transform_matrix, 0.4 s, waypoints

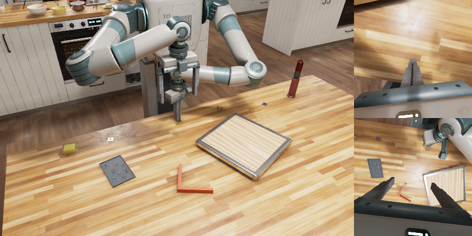R 496 -169 272, 0 0 -100, 2 100 0, 128. L 305 -84 19, -1 -1 -100, 34 -94 1, 4. Camera 1320 -554 820, -74 34 -58, 42 91 0
right matrix: -1.000 0.024 -0.002 0.496 0.024 1.000 -0.001 -0.169 0.002 -0.001 -1.000 0.272; gripper: 0.128
left matrix: 0.941 0.339 -0.007 0.305 0.339 -0.941 -0.008 -0.084 -0.009 0.005 -1.000 0.019; gripper: 0.004

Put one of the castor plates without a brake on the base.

right matrix: -0.850 0.526 0.002 0.508 0.526 0.850 -0.006 -0.234 -0.005 -0.004 -1.000 0.218
left matrix: 0.935 0.355 -0.008 0.325 0.355 -0.935 -0.009 -0.079 -0.010 0.006 -1.000 0.069; gripper: 0.000
